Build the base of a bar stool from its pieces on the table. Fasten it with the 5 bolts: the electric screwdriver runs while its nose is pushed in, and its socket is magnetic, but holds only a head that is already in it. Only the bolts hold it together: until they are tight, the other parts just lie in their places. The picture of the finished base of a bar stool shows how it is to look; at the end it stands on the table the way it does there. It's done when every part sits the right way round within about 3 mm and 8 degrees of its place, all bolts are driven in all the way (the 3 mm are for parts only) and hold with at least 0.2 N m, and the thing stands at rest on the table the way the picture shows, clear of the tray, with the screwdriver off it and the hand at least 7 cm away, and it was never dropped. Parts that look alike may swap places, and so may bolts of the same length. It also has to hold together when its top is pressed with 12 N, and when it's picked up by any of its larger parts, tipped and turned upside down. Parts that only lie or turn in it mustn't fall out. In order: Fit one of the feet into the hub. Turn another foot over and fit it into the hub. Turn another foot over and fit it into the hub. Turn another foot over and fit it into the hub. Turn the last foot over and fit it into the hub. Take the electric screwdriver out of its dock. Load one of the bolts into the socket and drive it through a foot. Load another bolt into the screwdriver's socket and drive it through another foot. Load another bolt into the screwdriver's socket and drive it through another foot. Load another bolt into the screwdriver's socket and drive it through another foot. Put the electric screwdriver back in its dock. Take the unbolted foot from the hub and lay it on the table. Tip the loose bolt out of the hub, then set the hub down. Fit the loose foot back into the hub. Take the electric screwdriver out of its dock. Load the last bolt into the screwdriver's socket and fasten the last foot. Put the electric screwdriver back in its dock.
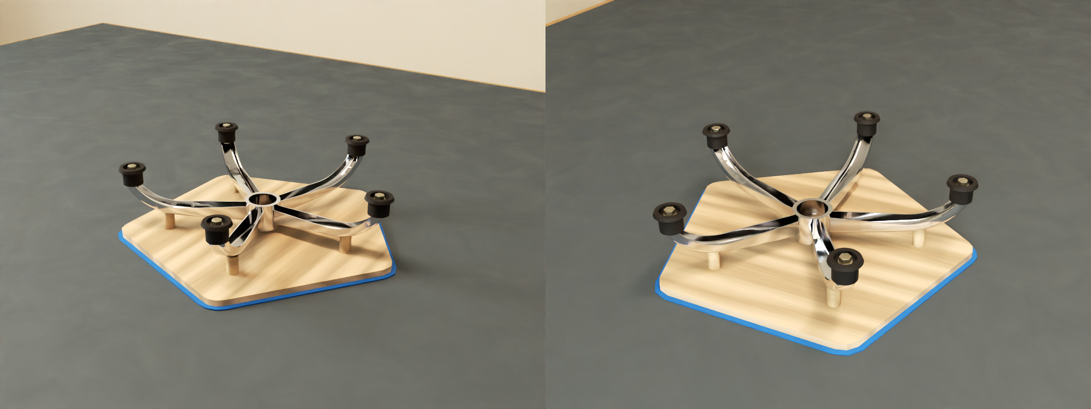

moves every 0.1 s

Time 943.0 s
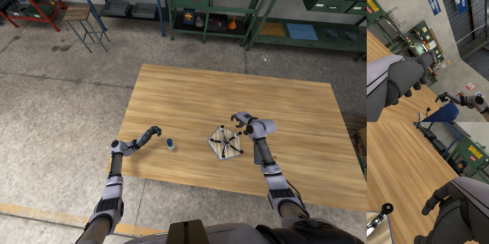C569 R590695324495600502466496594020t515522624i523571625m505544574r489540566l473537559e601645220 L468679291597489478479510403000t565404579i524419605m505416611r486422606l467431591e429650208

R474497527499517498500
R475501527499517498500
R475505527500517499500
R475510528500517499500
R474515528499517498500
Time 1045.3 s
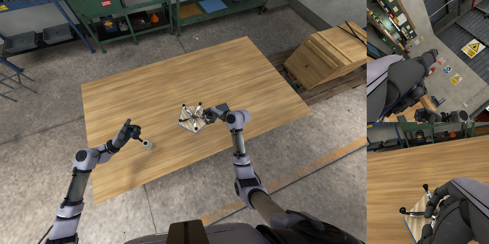C570 R532678319436572472479519596002t516534608i522559609m505544574r489540566l473538559e570651229 L454633285599491495496515401000t567406579i521457574m505459573r489461572l472457573e396635183

hold
hold
hold
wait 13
L500502500
L499505501
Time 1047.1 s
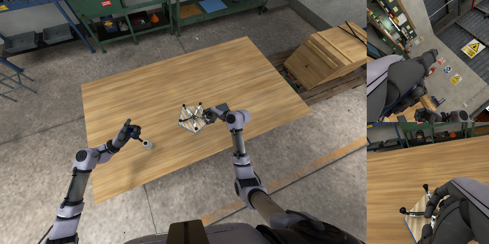C570 R532678319436572472479519596002t516534608i522559609m505544574r489540566l473538559e570651229 L454634285599491495496515401000t567406579i521457574m505459573r489461572l472457573e397635183

L499512501
L499519502
L499523502
L499524502
L499524502501500502500
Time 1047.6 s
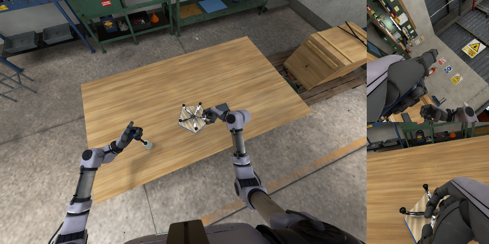C570 R532678319436572472479519596002t516534608i522559609m505544574r489540566l473538559e570651229 L453643285599491495496515401000t567406579i521457574m505459573r489461572l472457573e403640184

L499526503
L499527503
L499528501
L500529500
L501531500
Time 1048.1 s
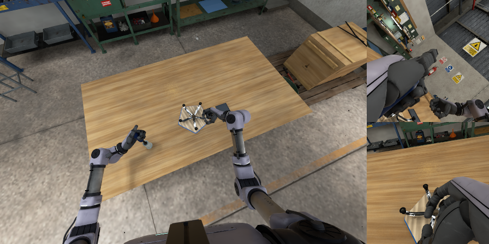C570 R532678319436572472479519596002t516534608i522559609m505544574r489540566l473538559e570651229 L453658286600492495496516401000t567406579i521457574m505459573r489461572l472457573e410644187

L501531501
L500529501
L499520501
L499512500
L499505500
